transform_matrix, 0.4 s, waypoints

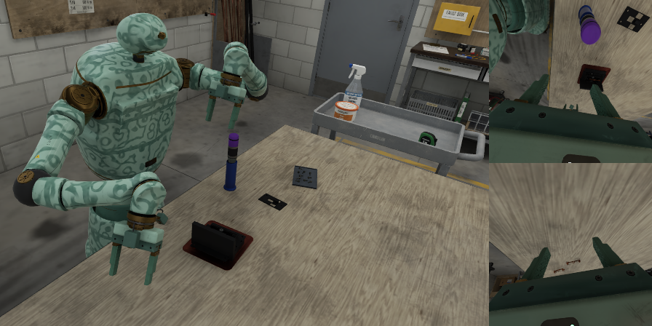R 553 -461 76, 16 -47 -87, 95 32 0, 82. L 452 30 290, 0 -34 -94, 100 1 0, 80. Base. Camera 1079 -880 784, -43 75 -50, 84 54 9
right matrix: -0.276 0.949 0.156 0.553 0.825 0.317 -0.467 -0.461 -0.493 0.000 -0.870 0.076; gripper: 0.082
left matrix: -0.005 1.000 0.004 0.452 0.939 0.006 -0.343 0.030 -0.343 0.002 -0.939 0.290; gripper: 0.080
base: 0.000 0.000 0.000

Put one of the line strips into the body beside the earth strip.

right matrix: -0.276 0.949 0.156 0.553 0.826 0.317 -0.467 -0.461 -0.492 0.000 -0.870 0.076
left matrix: -0.008 1.000 0.005 0.452 0.940 0.009 -0.342 0.030 -0.342 0.002 -0.940 0.290
base: 0.022 -0.111 0.001
